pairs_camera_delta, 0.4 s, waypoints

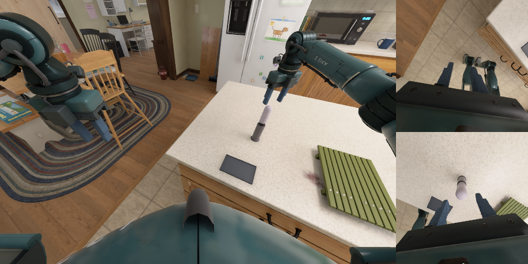R 323 -138 568, -1 70 72, 96 -20 20, 62. L -263 11 344, 0 71 71, 100 0 0, 40. Base. Head 0 45. Camera 552, 0 -71 -71

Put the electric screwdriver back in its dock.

R: position x=+0 y=-10 z=-10 rotation rx=-0.1 ry=+0.0 rz=+0.0 | L: position x=+0 y=+0 z=+0 rotation rx=+0.0 ry=+0.4 rz=-0.3 | base forward=+0 left=+0 turn_left=+0.0 | head pan=-0.1 tilt=+0.0
